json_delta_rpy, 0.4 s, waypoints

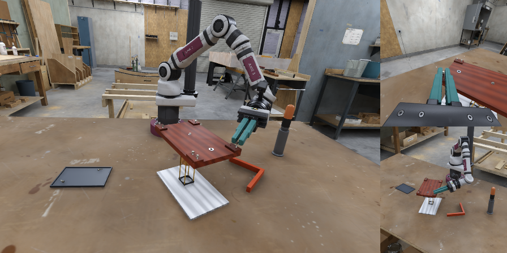R 492 146 199, 75 -62 -25, -64 -77 -2, 6. Camera 910 -54 407, -91 16 -38, 15 99 7

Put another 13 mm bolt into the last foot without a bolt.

{"arm": {"position": {"x": 0.0, "y": 0.0, "z": -2.9}, "grip": 0.00}}
